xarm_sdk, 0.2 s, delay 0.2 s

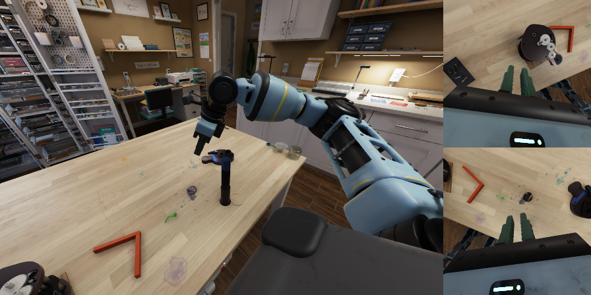R 522 -296 271, 30 21 -93, 57 -82 0, 15. L 515 317 274, 31 -22 -93, -57 -82 0, 15. Base. Head -45 33. Camera 188 -63 538, 59 -60 -54, -71 -70 0
right.set_servo_cartesian([522.2, -296.4, 270.6, -179.9, -21.9, 34.9])
right.set_gripper_position(116)
left.set_servo_cartesian([514.5, 316.7, 273.7, 179.9, -22.3, -34.8])
left.set_gripper_position(119)
base.move(0.0, 0.0, 0.0)
head.move(-45.3, 33.0)

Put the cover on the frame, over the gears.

right.set_servo_cartesian([536.0, -330.2, 258.2, -179.8, -20.5, 25.4])
right.set_gripper_position(240)
